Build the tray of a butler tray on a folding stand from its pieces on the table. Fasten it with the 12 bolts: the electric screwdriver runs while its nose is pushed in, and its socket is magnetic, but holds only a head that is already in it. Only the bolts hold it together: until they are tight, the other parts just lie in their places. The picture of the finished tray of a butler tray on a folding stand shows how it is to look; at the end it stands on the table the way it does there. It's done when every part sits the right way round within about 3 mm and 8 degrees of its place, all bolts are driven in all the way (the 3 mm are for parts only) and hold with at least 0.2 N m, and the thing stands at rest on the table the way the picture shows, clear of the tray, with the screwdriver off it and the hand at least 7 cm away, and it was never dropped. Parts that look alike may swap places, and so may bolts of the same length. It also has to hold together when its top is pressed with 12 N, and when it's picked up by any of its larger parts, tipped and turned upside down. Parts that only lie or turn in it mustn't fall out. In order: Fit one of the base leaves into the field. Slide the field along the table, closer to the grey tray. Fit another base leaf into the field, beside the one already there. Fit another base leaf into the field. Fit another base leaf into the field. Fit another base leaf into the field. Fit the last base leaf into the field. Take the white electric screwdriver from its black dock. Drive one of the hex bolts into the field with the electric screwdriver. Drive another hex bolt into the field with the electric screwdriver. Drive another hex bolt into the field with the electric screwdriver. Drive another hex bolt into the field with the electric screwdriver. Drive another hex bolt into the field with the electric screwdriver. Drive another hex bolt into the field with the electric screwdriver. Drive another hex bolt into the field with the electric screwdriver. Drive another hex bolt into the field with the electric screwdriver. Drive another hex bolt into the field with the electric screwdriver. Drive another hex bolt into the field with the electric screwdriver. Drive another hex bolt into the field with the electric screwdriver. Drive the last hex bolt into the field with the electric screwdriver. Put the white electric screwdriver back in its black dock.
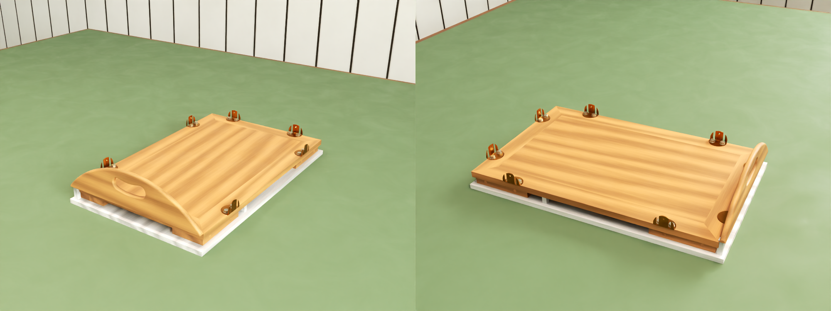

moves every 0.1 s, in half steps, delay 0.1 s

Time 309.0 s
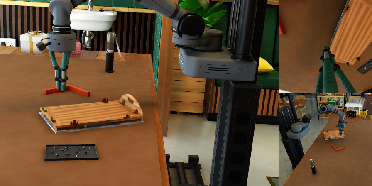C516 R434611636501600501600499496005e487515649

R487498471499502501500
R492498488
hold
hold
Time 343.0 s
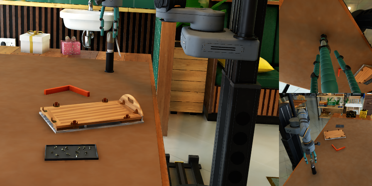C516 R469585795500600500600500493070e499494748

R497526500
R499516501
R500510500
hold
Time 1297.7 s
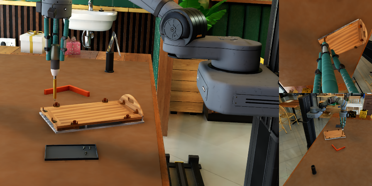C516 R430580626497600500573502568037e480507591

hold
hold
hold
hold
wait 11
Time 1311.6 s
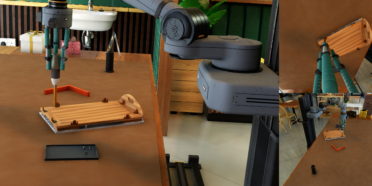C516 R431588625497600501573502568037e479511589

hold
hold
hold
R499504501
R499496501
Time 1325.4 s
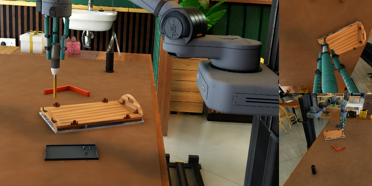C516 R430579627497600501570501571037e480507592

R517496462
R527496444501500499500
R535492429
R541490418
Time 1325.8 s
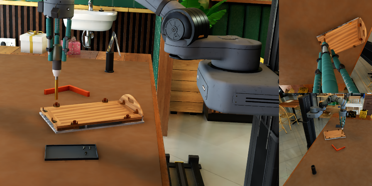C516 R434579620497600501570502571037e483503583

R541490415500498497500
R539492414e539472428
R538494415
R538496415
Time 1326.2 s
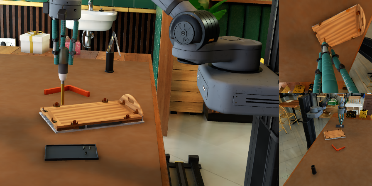C516 R442578602497600502570501572037e492495567

R541492412
R545492411
R542496408
R538502404499498499500
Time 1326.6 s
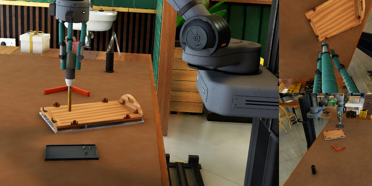C516 R451577583497600502570501572037e502488552

R537506405
R537508408
R540512411
R539514416
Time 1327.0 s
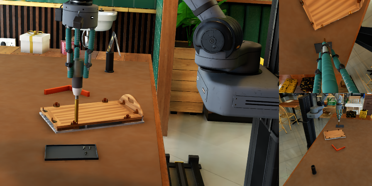C516 R459579562497600501569501572037e511484539

R535516423
R529516432
R520512448e521504472
R512508466
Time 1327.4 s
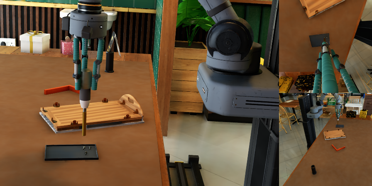C516 R466582545497600501569501572037e519481530

R506504483500498500500
R503500494
hold
hold
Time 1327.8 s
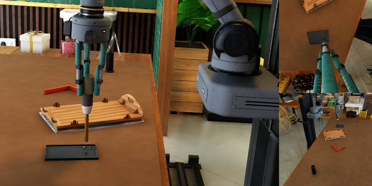C516 R468584541498600502568501573037e521482527

hold
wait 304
R500504497
R500512494
R500522492
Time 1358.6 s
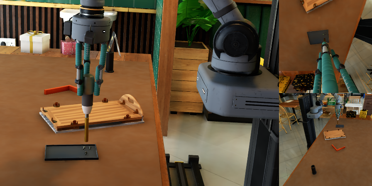C516 R468584540497600501568501573037e521482527

R502528490
R503526492
R502518496
R500510497500502500500
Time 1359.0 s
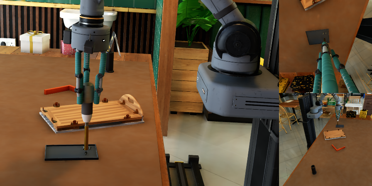C516 R468590539498600501569501573037e519484527

R499506499500504500500
R489504494500510500500
R478504491500518500500
R469504488500524500500
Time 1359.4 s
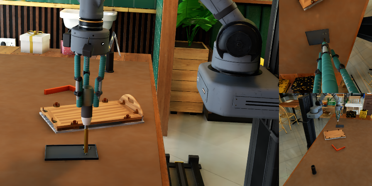C516 R468592538498600502571500570037e517485526

R464504485499528501500
R461502485499530501500
R461504485500530503500
R461504487500530503500
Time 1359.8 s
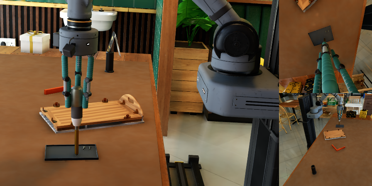C516 R461592535499600502584499555037e511488525

R461504487500530503500
R458502487499530501500
R458502485499530501500
R461502485500528503500
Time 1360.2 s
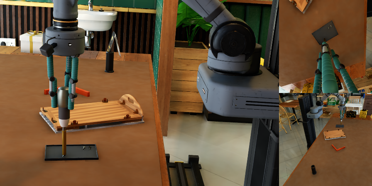C516 R452592532500600503594499534037e505492524

R467502485500526503500
R474502486500518503500
R478502488499510501500
R486500491
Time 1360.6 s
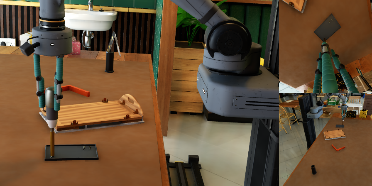C516 R445591529500600503599500517037e500495523

R495500494
hold
R500498497
R500496497
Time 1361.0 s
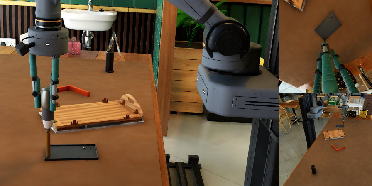C516 R443591528499600503599500515037e499496523

R500492500
R504486507497500503500
R508484514493500507500
R515488525486498511500
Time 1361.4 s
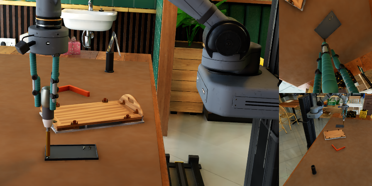C516 R444590528499600502599501515037e500495523

R526494533480496514500
R530502541474496516500
R533508543473498518500e545492554
R533512543472498520500
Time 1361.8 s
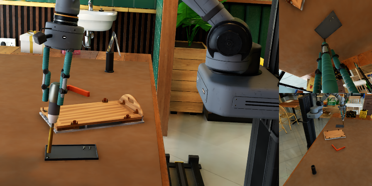C516 R448589535488598487598514516037e508490531

R531516542474496519500
R531516542474496519500
R530522541474496519500e520526569
R527524538474496522500
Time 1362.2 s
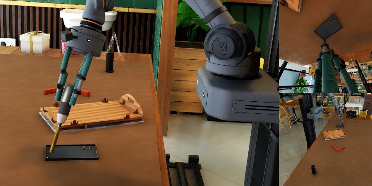C516 R455593544474591467594532514037e515491544

R527526538474496522500
R524532538474498522500e505546581
R520534539474498522500
R520534536474496522500e494560590
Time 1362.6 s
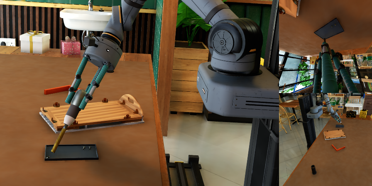C516 R461599552461577449587549507037e518500560

R522532532474496522500
R519532526475498520500e500568582
R519532520478500521500
R515526516484500515500
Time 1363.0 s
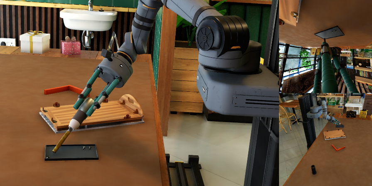C516 R465606559451558434577563498037e518515579

R511520512488500511500
R505508506
R503502500499500501500
hold
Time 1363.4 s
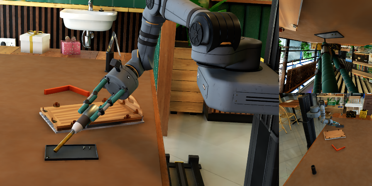C516 R467611562447546429571569492037e519525588

hold
hold
R501498501499500501500
hold
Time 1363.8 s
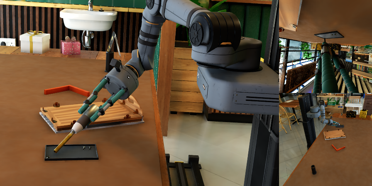C516 R467611561447547429572569492037e519525587

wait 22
R500500500
hold
hold
hold
hold
R500498500
hold
hold
hold
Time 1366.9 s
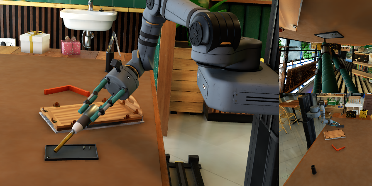C516 R467611561447546429571570492037e519525588

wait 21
R496500496
R492502488
R489504483
R491504484501500501500
R493506490
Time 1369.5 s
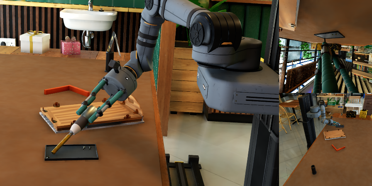C516 R466612559447546429571569492037e518526587

R497508494
hold
R500502500
hold
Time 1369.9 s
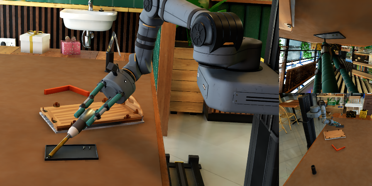C516 R465613558446546429571570492037e517527586

hold
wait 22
R500498497
R499498496
R499498496
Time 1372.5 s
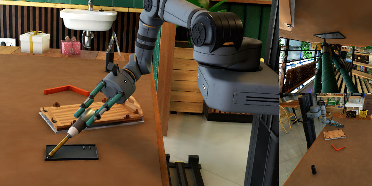C516 R465613557446546430571570492037e517527586

R499500496500498500500
R496500496
R496500496497502497500
R499500499493506490500
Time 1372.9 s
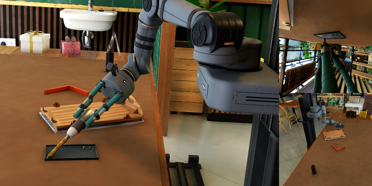C516 R464613557447546429571570492037e516527585

R500500497489510486500
R499500499488510484500
R499500499492506488500
R499500499501498501500
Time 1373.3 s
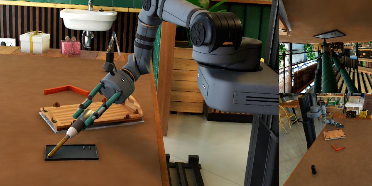C516 R464613556447546429577561482037e516526586

R499500499509492513500
R499500499514490517500
R499500499515488519500
R500500500515488519500
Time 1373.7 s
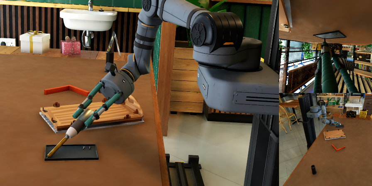C516 R464613556446546429571569491037e516526585

R501498501511490514500
R500500500501500501500e493494507
R500498500495506491500
R503496503495504491500
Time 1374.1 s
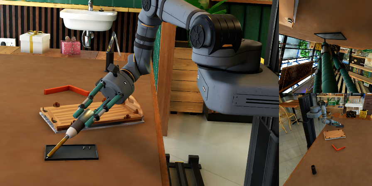C516 R464613556446545429567574496037e516526586

R505492509
R509492513
R512492519
R515494525
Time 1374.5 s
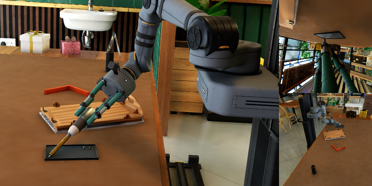C516 R465612558447547429569572495037e516525587

R515496525
R508498514
hold
hold
